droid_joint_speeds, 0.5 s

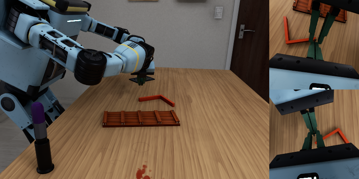R joints 88 24 -74 93 87 -67 -39, 482 23 101, -10 56 -82, 99 17 0, 15. L joints 89 41 -84 107 -98 45 -21, 478 44 85, 11 -66 -74, -99 -16 0, 2. Torso joints 420. Base. Camera 581 -1079 431, -11 94 -32, 99 12 1

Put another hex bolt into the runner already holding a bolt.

[0.00, 0.00, 0.00, 0.00, 0.00, 0.00, 0.00, 1.00, 0.00, 0.00, 0.00, 0.00, 0.00, 0.00, 0.00, 1.00, 0.000, 0.000, 0.000, 0.000]
